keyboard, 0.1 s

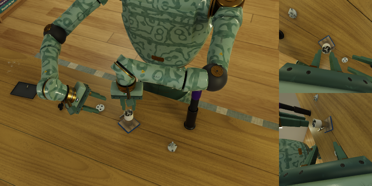R -173 901 704, 75 64 16, -50 71 -50, 50. L -53 869 667, 2 100 1, -100 2 7, 27. Base. Camera 989, -1 76 65, 100 1 0

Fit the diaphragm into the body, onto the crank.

R> a8 r1 w1 i2 e3 j2 L> r7
